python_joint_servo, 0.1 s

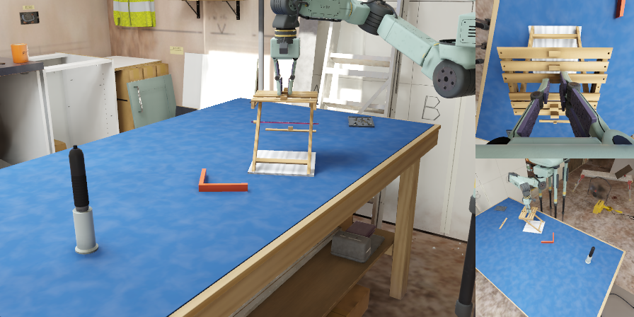R joints 28 114 -80 96 -65 96 -44, 671 208 231, 0 0 -100, 90 44 0, 17. Torso joints 615. Base. Camera -122 1554 529, 56 -77 -32, -81 -58 -1
arm.servo_j([0.481, 1.985, -1.403, 1.681, -1.139, 1.679, -0.771])
arm.gripper.move(0.017)
torso.move(0.615)
base.move(0.000, 0.000, 0.000)

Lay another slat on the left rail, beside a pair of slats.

arm.servo_j([0.482, 1.979, -1.407, 1.688, -1.144, 1.672, -0.768])
arm.gripper.move(0.011)
